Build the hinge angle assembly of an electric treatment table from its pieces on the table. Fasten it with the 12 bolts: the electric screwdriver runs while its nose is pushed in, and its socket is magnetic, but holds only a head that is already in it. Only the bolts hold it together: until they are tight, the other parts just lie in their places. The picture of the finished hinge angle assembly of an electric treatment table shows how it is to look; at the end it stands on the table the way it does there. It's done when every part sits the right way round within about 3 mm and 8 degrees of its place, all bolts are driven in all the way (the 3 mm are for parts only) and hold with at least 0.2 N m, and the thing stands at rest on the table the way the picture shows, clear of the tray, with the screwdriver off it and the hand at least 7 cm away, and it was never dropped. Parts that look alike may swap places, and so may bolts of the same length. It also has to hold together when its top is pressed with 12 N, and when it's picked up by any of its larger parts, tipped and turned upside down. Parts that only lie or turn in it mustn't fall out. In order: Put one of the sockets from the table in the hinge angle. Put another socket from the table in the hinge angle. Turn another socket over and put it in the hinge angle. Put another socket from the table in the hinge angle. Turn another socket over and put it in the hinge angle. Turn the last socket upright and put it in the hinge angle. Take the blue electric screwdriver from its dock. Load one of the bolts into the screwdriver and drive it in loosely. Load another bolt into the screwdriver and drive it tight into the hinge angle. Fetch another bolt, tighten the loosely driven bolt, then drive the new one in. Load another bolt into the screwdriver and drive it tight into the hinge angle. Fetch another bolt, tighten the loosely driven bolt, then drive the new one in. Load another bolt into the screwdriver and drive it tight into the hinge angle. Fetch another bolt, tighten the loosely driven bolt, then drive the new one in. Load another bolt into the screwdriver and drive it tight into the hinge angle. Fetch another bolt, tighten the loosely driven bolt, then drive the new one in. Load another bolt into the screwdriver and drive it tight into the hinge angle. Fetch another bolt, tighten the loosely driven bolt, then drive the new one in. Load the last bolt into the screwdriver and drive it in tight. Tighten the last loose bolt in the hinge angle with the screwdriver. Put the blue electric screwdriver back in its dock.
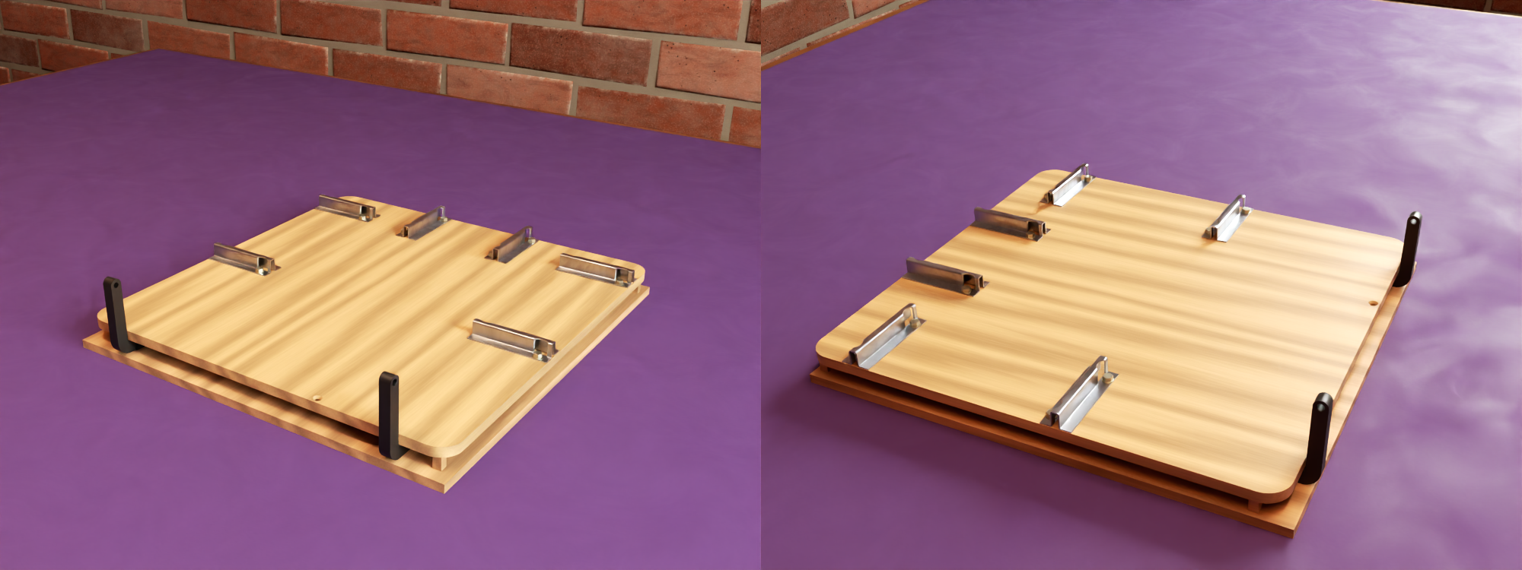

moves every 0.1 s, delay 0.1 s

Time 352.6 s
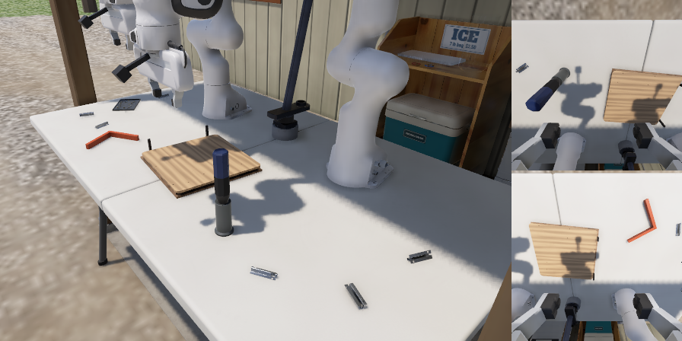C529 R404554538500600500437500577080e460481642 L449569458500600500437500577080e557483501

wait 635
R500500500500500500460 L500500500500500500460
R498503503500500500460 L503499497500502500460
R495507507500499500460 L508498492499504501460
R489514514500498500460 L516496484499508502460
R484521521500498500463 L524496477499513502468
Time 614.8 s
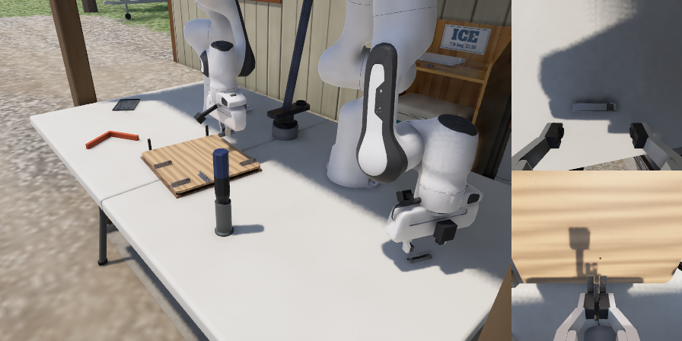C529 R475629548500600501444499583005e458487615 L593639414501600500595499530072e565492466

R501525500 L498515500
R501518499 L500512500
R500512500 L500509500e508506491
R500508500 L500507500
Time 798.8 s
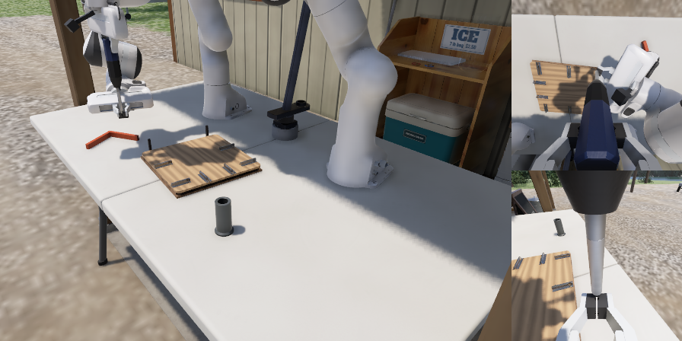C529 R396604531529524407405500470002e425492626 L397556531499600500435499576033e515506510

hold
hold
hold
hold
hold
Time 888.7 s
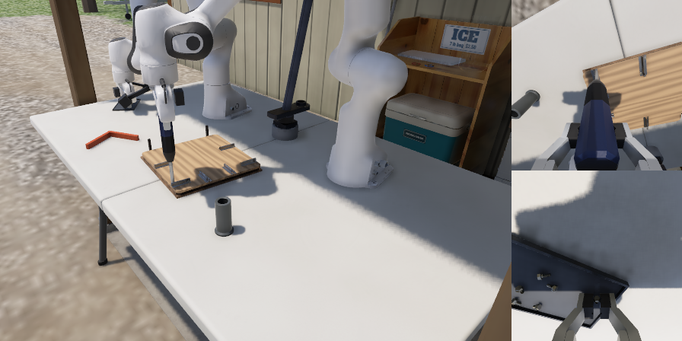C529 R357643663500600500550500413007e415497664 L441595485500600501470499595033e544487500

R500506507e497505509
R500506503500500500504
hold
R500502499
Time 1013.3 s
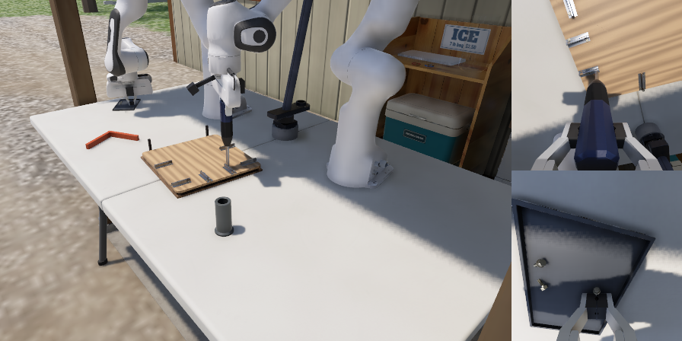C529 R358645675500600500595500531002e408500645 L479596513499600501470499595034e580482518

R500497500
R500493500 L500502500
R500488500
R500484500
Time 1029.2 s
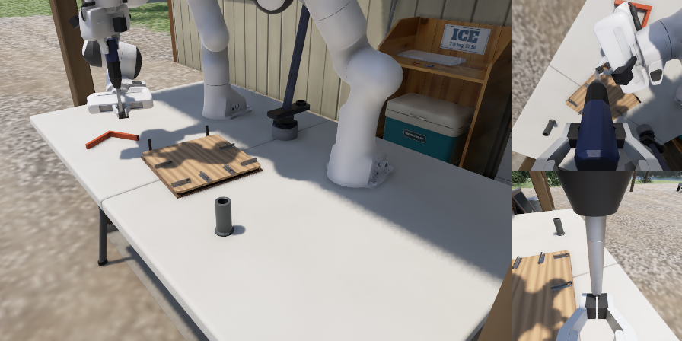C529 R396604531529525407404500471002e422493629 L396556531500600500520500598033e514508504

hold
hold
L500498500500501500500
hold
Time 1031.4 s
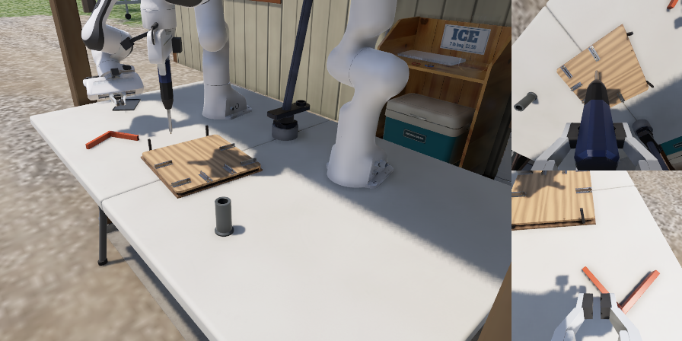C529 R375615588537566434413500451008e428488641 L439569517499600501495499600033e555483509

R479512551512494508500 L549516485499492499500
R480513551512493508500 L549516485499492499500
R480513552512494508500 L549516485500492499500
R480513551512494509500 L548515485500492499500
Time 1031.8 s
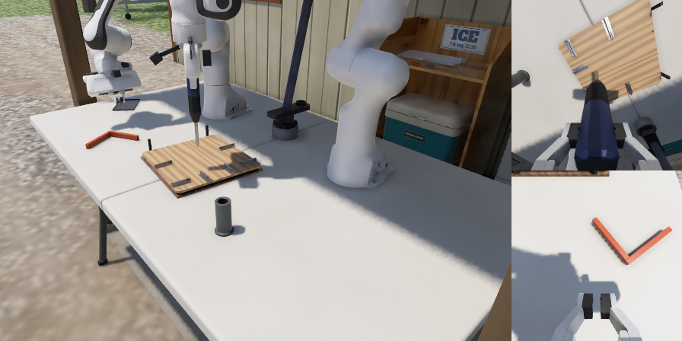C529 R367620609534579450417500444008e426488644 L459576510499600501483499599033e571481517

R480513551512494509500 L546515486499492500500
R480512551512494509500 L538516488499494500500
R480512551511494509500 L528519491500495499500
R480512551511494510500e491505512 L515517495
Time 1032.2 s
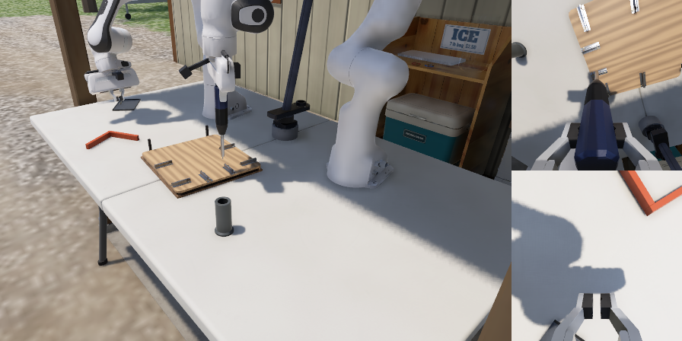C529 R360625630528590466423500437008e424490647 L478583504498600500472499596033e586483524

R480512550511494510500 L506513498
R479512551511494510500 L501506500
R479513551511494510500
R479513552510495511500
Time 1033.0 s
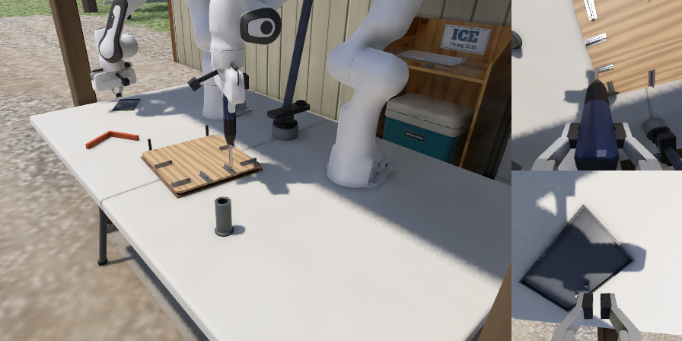C529 R344635671505600495434500424008e414496656 L482589502500600501470499595033e586483523

R495510511503499503500
R498508503
hold
hold
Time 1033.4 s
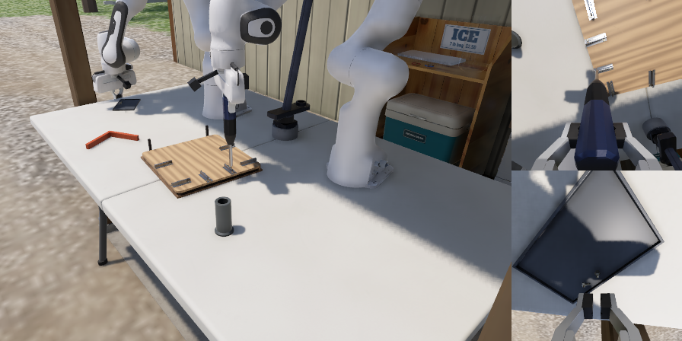C529 R341638678501600500436500423008e410499658 L482590502500600501470499595033e586483523

hold
hold
hold
hold
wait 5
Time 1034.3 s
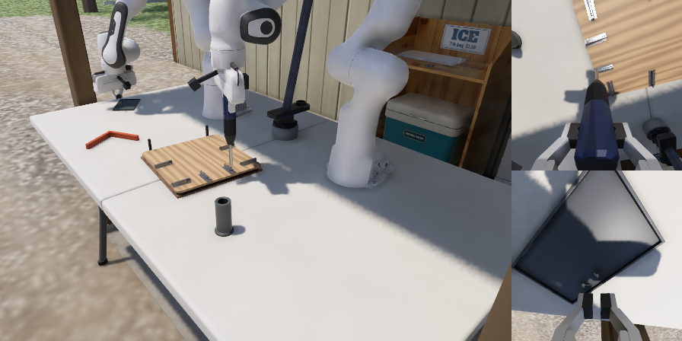C529 R341639678500600500436500423008e410499658 L482590502500600501470499595033e586483523

hold
hold
hold
hold
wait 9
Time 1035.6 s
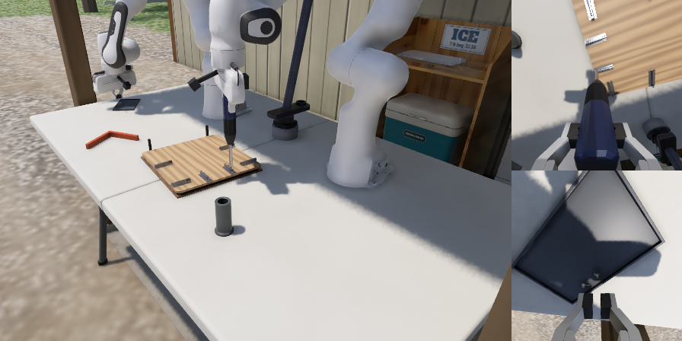C529 R341639678500600500436500423008e410499658 L482590502500600501470499595033e586483523

hold
hold
hold
hold
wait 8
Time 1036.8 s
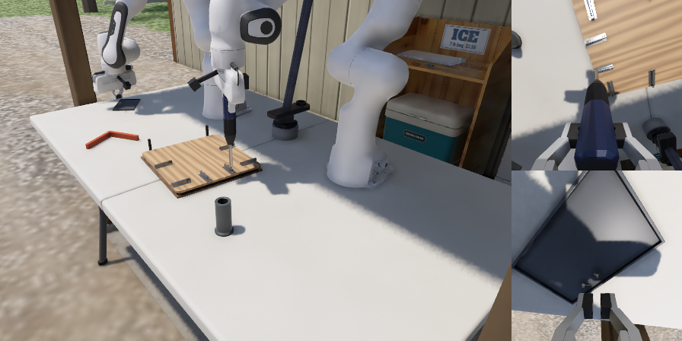C529 R341639678500600500436500423008e410499658 L482590502500600501470499595033e586483523

hold
hold
hold
hold
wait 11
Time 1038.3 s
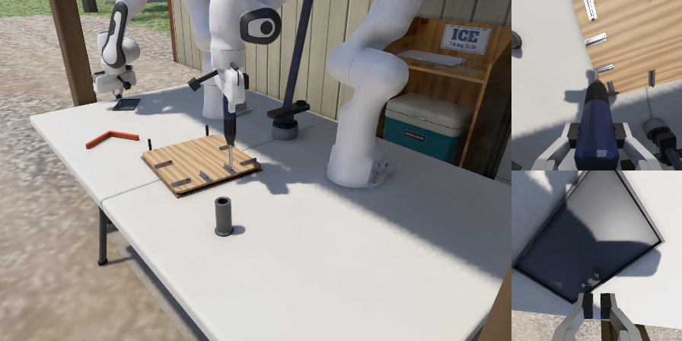C529 R341639678500600500436500423008e410499658 L482590502500600501470499595033e586483523

hold
hold
hold
hold
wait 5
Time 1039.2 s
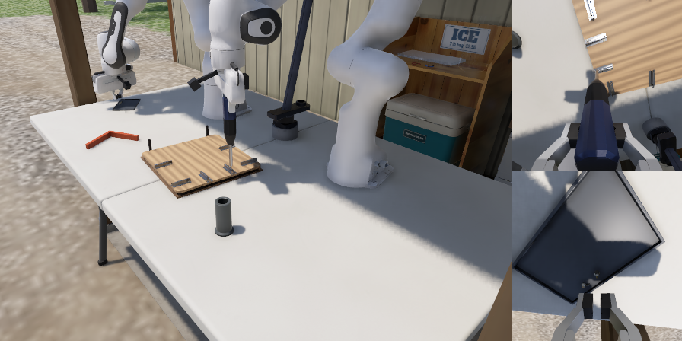C529 R341639678500600500436500423008e410499658 L482590502500600501470499595033e586483523

hold
hold
hold
hold
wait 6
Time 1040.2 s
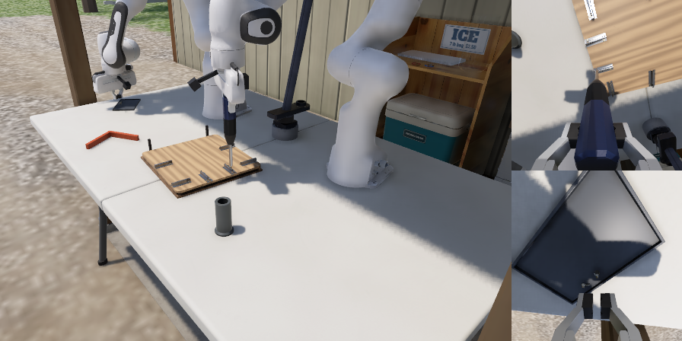C529 R341639678500600500436500423008e410499658 L482590502500600501470499595033e586483523

hold
hold
hold
hold
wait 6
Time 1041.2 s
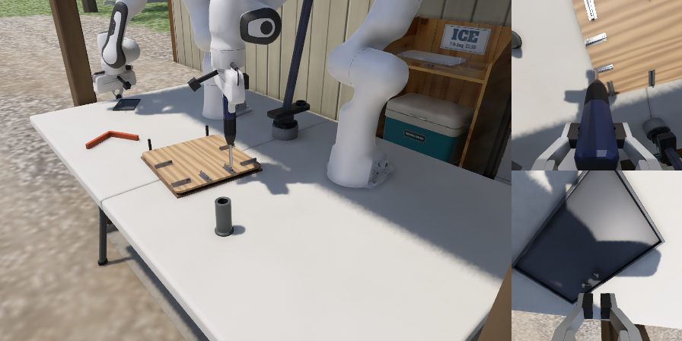C529 R341639678500600500436500423008e410499658 L482590502500600501470499595033e586483523

hold
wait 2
R500503500500500500492 L500501500
R500508500500499500500 L500505499
R500511499 L500509499
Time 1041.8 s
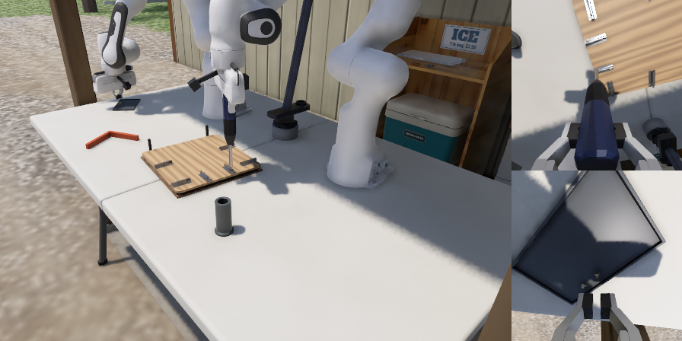C529 R341639678500600500436500423002e410499658 L482590502500600501470499595033e586483523

R499510500500499500500 L499508499
R499508500 L499506500
R501506500 L500504500
R502504498 L500503500
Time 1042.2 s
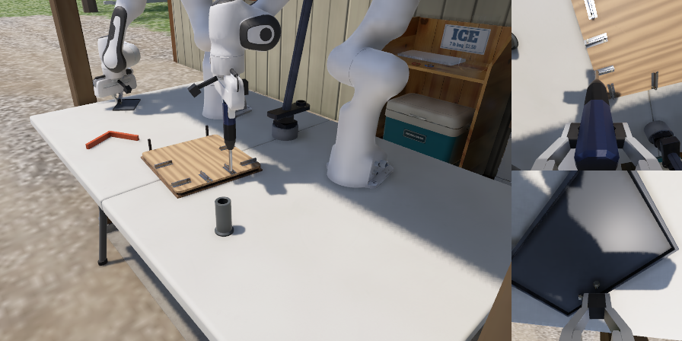C529 R341643677501600500437500422000e407502659 L482594502500600501470499595033e583483522

R505502496 L500502499
R507501494
R508501494 L500501500
R508501494
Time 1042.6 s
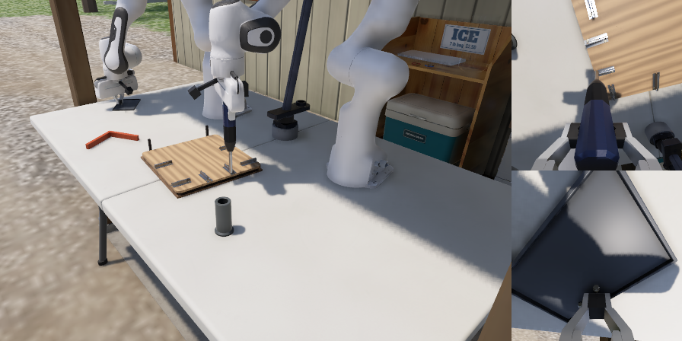C529 R343644676500600500437500422000e407502659 L482595502500600501470499595033e582482522

R507501494
R506501495 L501501500
hold
R501501500500500500514
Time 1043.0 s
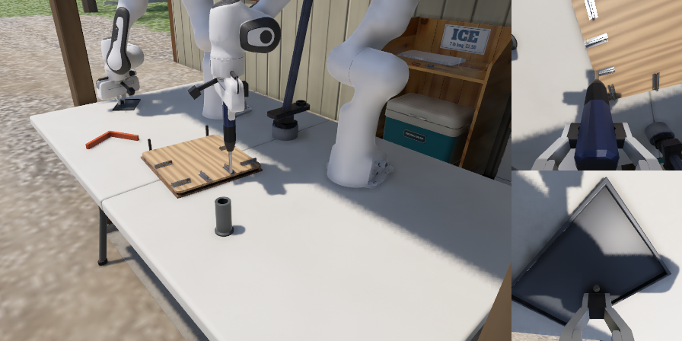C529 R346644674500600500437500422000e408501658 L482595502500600501470499595033e582482522

R500501500500500500509
hold
R500500500
R499499501
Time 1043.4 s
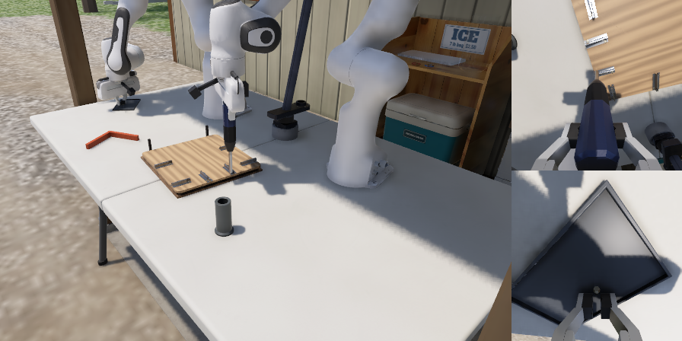C529 R346644674500600500437500422008e408501658 L482595502499600501470499595033e582482522

R498500502
R498501502
R499502501
hold
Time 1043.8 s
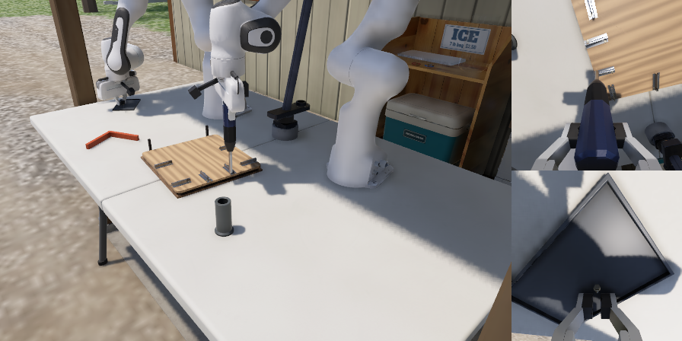C529 R345644674500600500437500422008e407501658 L482595502499600501470499595033e582482522

R500502500
hold
R500501500
hold
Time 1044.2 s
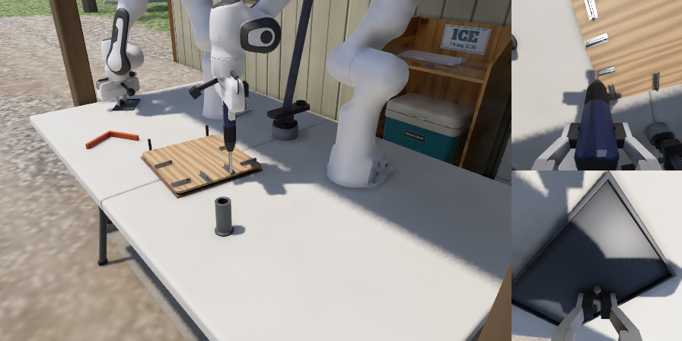C529 R345645674500600500437500422008e407502658 L482595502499600501470499595033e582482522

hold
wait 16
R501500499 L501499501
hold
hold
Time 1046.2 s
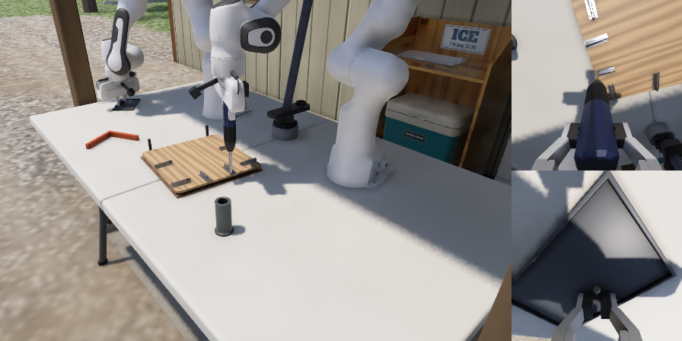C529 R345645674500600500437500422008e407502658 L482595502500600501470499595033e582482522

hold
L500500500
L500501500
hold
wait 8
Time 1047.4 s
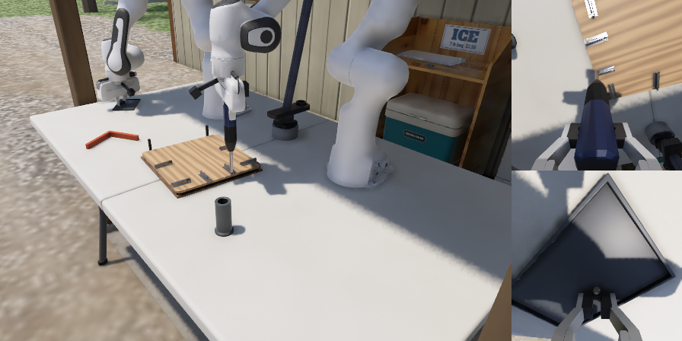C529 R345645674500600500437500422008e407502658 L482595502500600501470499595033e582482522

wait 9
R500500500500500500492
L499499500
hold
L499499499
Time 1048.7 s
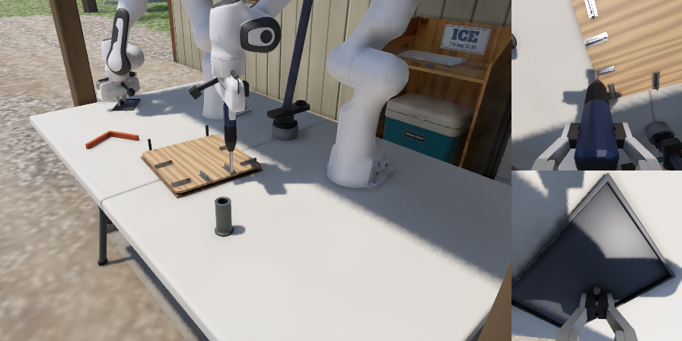C529 R345645674500600500437500422002e407502658 L482595502500600501470499595033e582482522

hold
L499500500
L499501500
R500496500
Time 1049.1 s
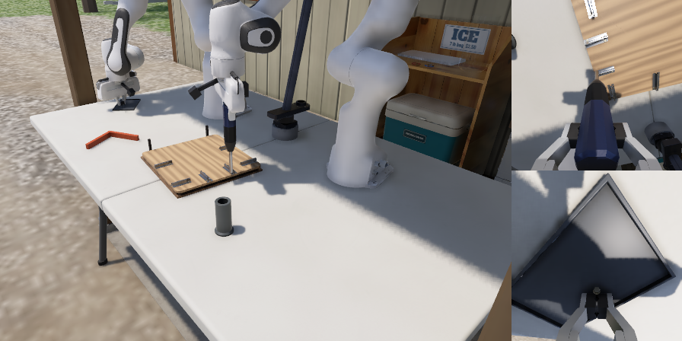C529 R345645674500600500437500422002e407502658 L482595502500600501470499595033e582482522

R500492500
R499486500
R500485500
R500486500
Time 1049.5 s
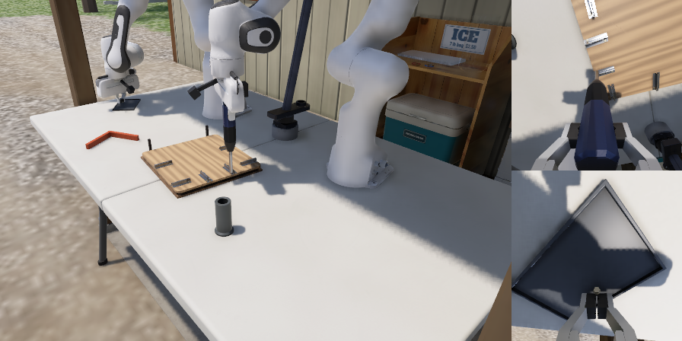C529 R345641674500600500437500422002e409500658 L482595502500600501470499595033e581482521

R501491500
R500495500
hold
hold
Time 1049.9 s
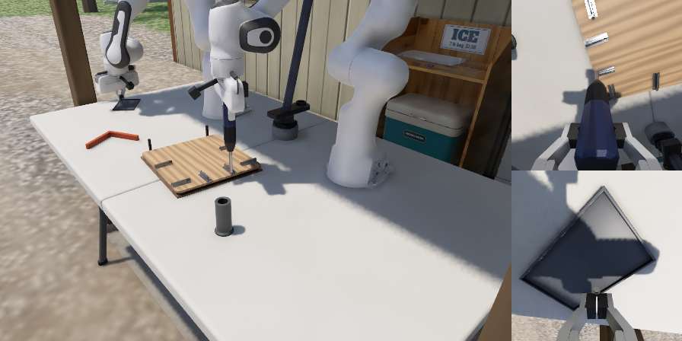C529 R345638674500600500437500422002e413497657 L482595502500600501470499595033e581482521

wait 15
R502498496499500499500 L501501500
R504496490498501498500 L502503501
R508491479496503496500 L502504501
R512488467494504493500 L501505501
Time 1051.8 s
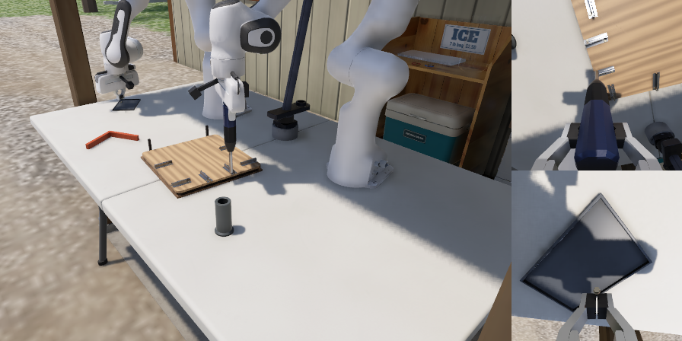C529 R346637672501600498436500423002e413496657 L482595502499600501470499595033e582482522

R515486458493505491500
R518487452492505490500 L501504500
R519487450491505490500
R520488449490505490500 L501504500
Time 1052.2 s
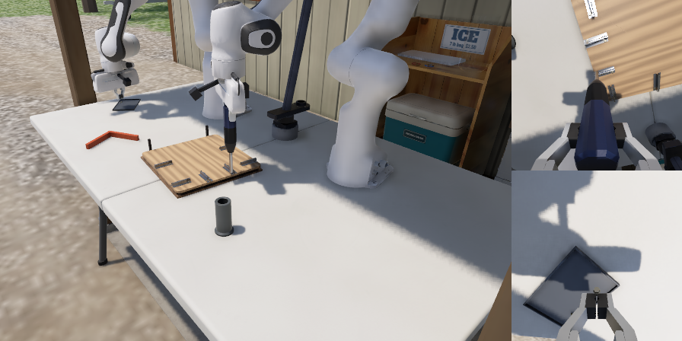C529 R353631654513598487430500428002e421491652 L482596502499600501470499595033e582482522

R520489449490506490500
R519489448489506490500
R518489448489506490500
R518489448489506490500
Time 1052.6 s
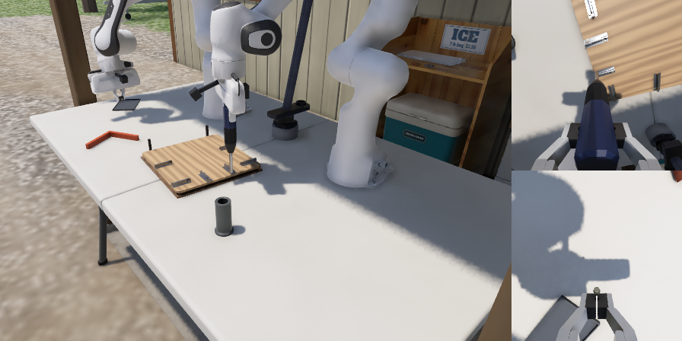C529 R359627635523594474425500434002e424489648 L482596502499600501470499595033e581482521

R518489449489505491500
R518489451489505492500 L501504500
R516491456490505492500
R514493463491504493500
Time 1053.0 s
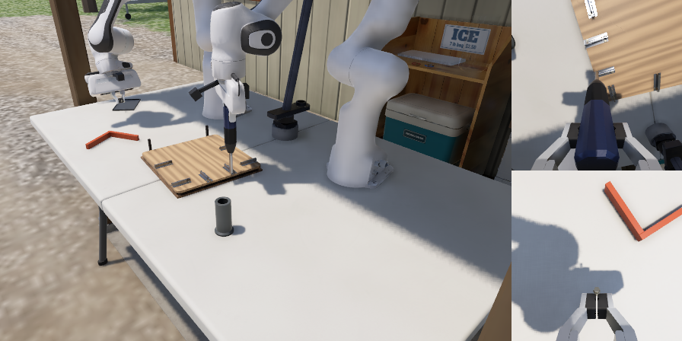C529 R367622614531585458420500440002e427488645 L482596502499600501470499595033e581482521

R510495473493503495500
R507496482496502497500
R504498491498502499500 L501504501
R502499496
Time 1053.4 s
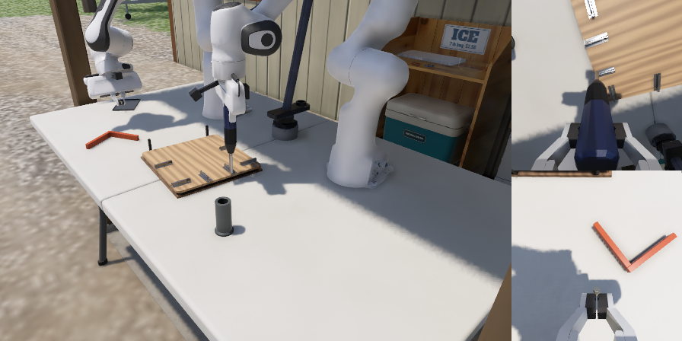C529 R371620602535579449417500444002e427488643 L482596502499600501470499595033e581482521

R500500500499500500500
hold
hold
hold
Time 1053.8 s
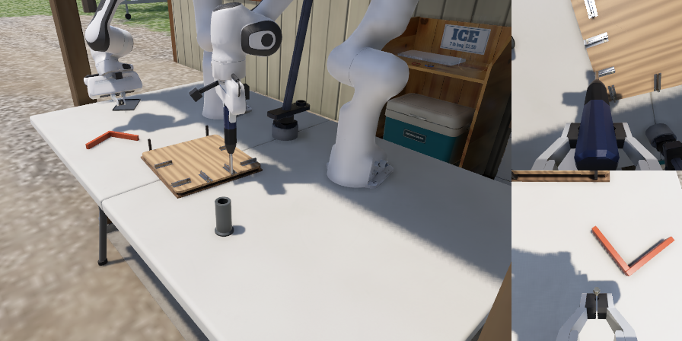C529 R371620601535578448417500444002e428488643 L482597502499600500470499595033e581482521

hold
hold
hold
hold
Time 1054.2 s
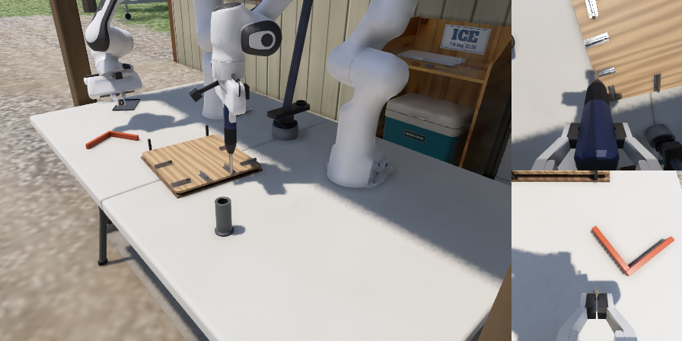C529 R371620601535578448417500444002e428488643 L482597502499600500469499595034e581482521

L501503500
hold
hold
hold
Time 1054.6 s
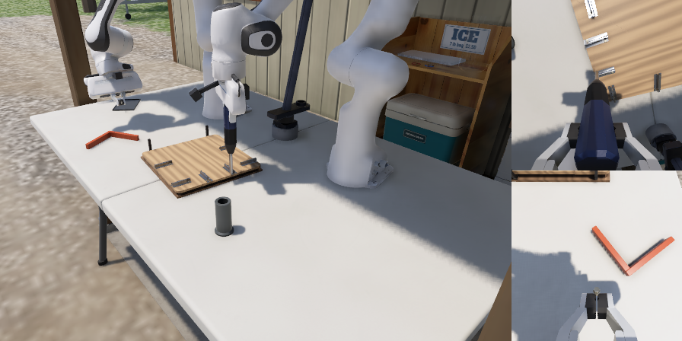C529 R371620601535578448417500444002e428488643 L482597502499600501470499595034e581482521

hold
hold
hold
hold
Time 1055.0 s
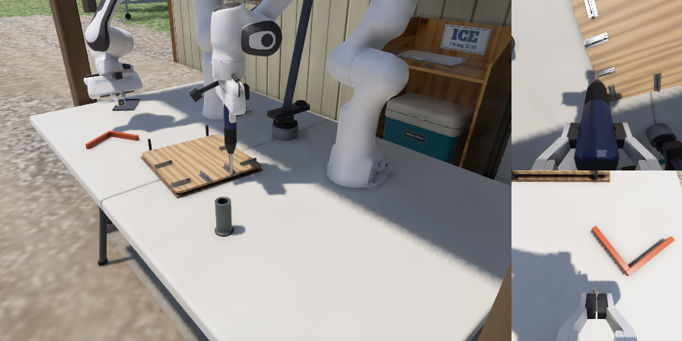C529 R371620601535578448417500444002e428488643 L482597502499600501470499595034e581482521

hold
hold
hold
L500500500500497499500
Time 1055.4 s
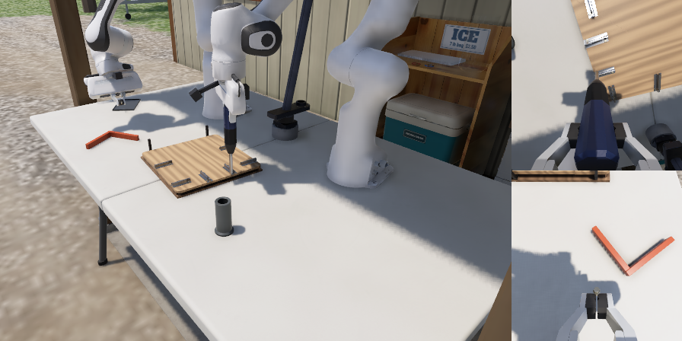C529 R371620601535578448417500444002e428488643 L482597502499600501470499595034e581482521

L499496500500493499500
L499487499500492500500
L500477500500494500500
L497478508
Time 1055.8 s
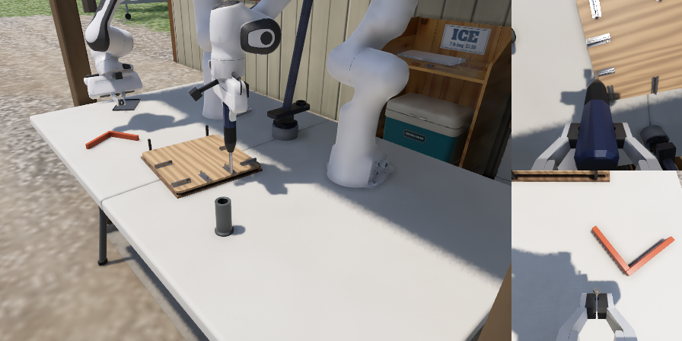C529 R371620601535578448417500444002e428488643 L482595502499600501463499593034e582483522

L494491518500499500500
L493503523
L493504523
L495504517
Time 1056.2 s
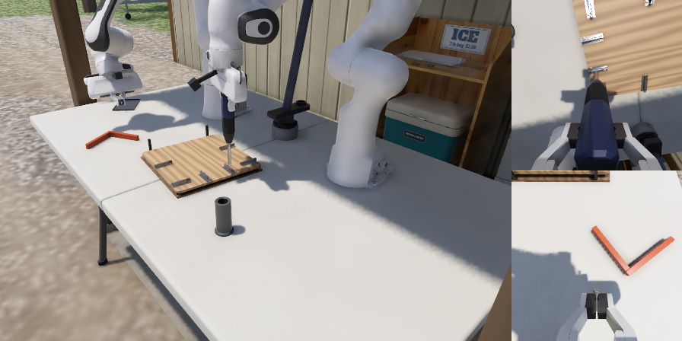C529 R371620601535578448417500444002e428488643 L480591508500600500460499592034e585483524

L498505510
L499505503
R500500500 L499504500
L499503499
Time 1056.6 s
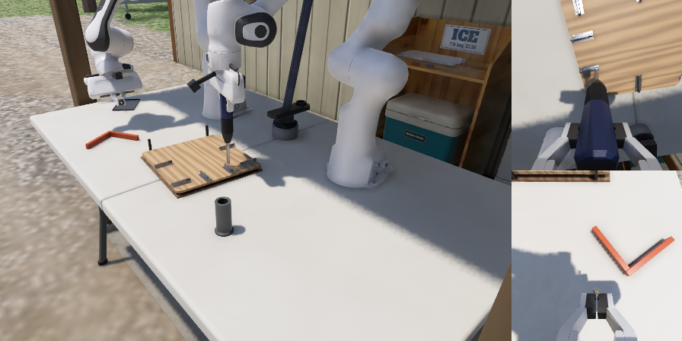C529 R371620601535578448417500444002e428488643 L479593513499600501460499592034e582483523

L499502499
L499501499
L500501500
hold
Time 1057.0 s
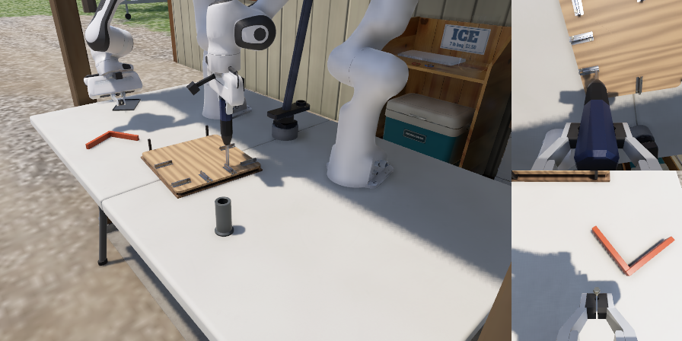C529 R371620601535578448417500444002e428488643 L479595513500600501460499592034e580482522

hold
hold
hold
hold
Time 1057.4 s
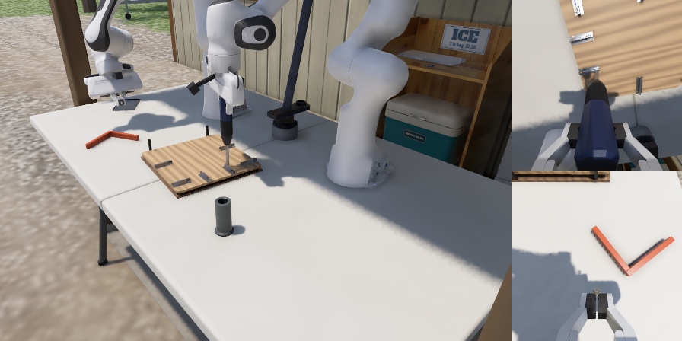C529 R371620601535578448417500444002e428488643 L479595513499600501460499592034e581482522

hold
hold
hold
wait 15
L500501500
